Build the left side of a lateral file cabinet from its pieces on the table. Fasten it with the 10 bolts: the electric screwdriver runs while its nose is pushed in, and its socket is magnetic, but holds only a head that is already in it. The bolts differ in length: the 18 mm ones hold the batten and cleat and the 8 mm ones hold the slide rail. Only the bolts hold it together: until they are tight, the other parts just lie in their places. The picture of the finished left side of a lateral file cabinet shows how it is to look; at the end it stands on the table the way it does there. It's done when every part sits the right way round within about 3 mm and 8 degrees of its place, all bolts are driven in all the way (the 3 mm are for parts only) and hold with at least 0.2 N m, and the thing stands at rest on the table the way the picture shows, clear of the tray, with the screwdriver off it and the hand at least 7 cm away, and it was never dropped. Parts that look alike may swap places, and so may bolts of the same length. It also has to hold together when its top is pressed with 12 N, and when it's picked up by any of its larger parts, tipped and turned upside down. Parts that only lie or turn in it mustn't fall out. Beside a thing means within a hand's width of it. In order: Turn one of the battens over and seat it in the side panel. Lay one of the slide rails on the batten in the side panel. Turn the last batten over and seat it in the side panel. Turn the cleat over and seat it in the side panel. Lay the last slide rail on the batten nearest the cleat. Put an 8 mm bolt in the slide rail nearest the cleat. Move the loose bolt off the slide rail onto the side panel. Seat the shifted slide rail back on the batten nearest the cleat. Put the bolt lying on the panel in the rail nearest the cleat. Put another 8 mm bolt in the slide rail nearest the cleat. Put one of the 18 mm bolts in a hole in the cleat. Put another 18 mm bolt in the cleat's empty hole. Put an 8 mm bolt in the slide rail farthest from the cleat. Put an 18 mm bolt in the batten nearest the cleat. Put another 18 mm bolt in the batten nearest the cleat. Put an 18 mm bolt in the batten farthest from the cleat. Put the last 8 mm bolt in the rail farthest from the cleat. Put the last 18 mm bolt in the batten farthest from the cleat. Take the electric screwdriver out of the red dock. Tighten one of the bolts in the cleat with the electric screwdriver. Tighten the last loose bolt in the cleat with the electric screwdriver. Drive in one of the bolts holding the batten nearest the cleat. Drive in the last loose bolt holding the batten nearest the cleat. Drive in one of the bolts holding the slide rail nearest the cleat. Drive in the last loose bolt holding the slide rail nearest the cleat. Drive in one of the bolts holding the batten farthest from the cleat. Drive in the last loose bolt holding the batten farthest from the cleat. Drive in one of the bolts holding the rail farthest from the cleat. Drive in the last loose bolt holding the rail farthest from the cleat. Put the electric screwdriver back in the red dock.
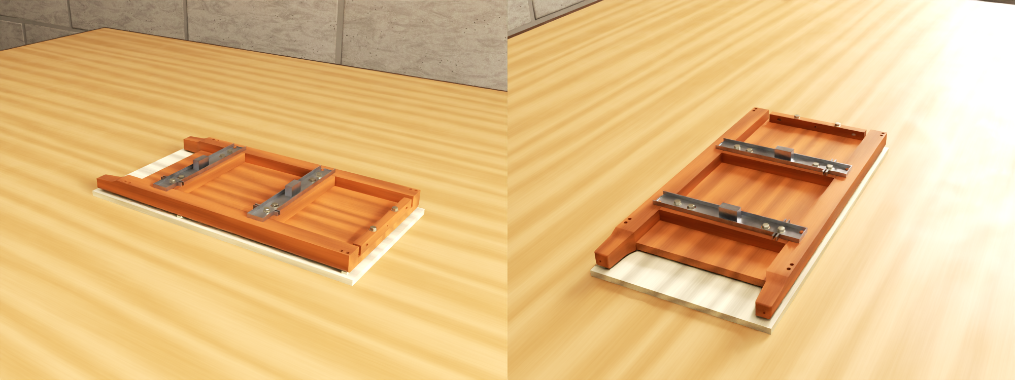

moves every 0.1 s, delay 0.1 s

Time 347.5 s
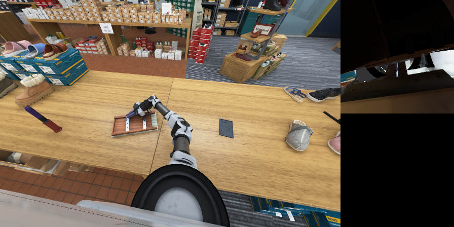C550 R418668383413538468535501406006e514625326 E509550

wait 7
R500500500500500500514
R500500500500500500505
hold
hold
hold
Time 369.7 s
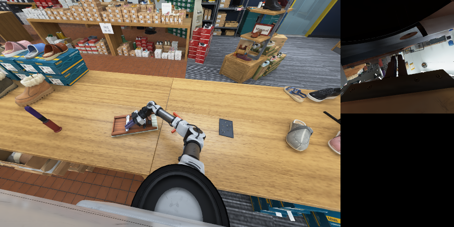C550 R424665357421541454546491412006e531628318 E509550

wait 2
R499504500
R499503500
R499503501
R498503501
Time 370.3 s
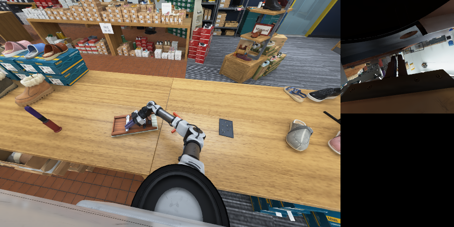C550 R424665357421541454546490412006e531628318 E509550

R498503500
hold
R498503498
R499503498
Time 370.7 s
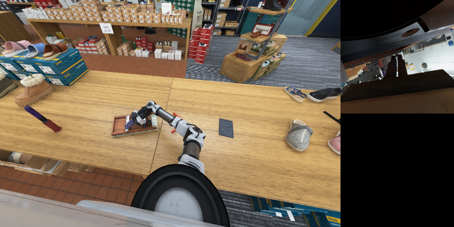C550 R424665357421541454546490412006e531628319 E509550

R499503497
R500503498
R501501498
hold
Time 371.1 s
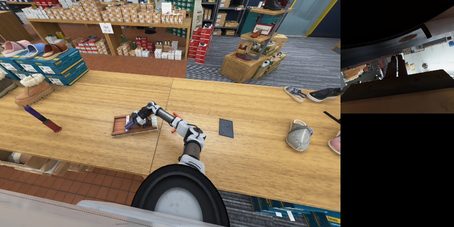C550 R424666357421542454546490412006e531628318 E509550

R501500499
R501501500
R501501501
R500500501
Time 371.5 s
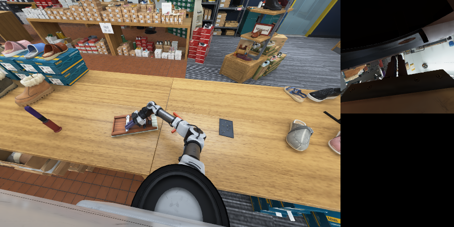C550 R424666357421542455546491412006e531628318 E509550

R500500502
hold
R499500501
hold
